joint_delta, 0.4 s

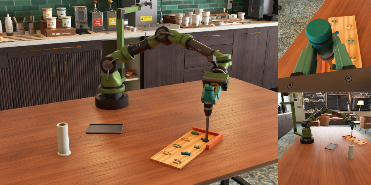R joints -2 57 -31 57 -60 80 -103, 522 -308 179, -14 -85 -51, -99 17 -1, 32. Camera 664 -1599 605, -29 91 -30, 95 31 0

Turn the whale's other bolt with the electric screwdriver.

R502500501497502503495468
